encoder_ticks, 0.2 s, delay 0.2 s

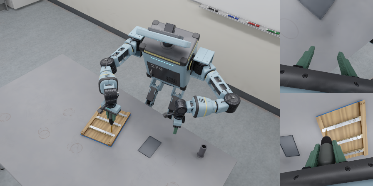R joints 112 10 -74 53 -102 100 41, 643 -107 966, -1 1 -100, 0 -100 -1, 31. L joints 107 56 -86 116 -97 89 -10, 451 258 891, 0 0 -100, -94 -34 0, 60. Torso joints 412. Base. Camera 1515 462 2212, -65 -29 -70, -47 88 7
3323,2166,1208,2649,882,3183,2512,31,3260,2682,1066,3369,946,3055,1937,60,412,0,0,2048

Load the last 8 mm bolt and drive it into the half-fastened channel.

3304,2171,1201,2658,875,3165,2515,0,3260,2683,1066,3370,946,3055,1938,60,412,0,0,2048
